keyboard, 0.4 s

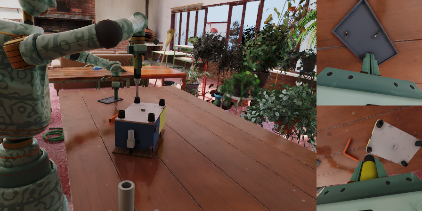R -89 171 1104, 1 100 0, 40 0 -92, 33. L -274 444 1599, -1 100 0, -8 0 100, 2. Base. Camera 459, 1 29 96, 100 -4 0

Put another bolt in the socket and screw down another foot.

R> f2 w1 x10 L> x2
